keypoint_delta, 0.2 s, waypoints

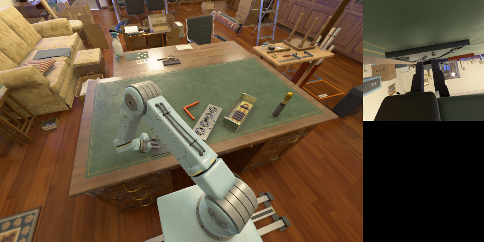R -141 735 429, 69 66 29, -39 0 92, 14. Base. Camera 1523, 0 76 65, 100 0 0

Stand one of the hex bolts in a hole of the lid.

R508507504500500500500500500 B500500500
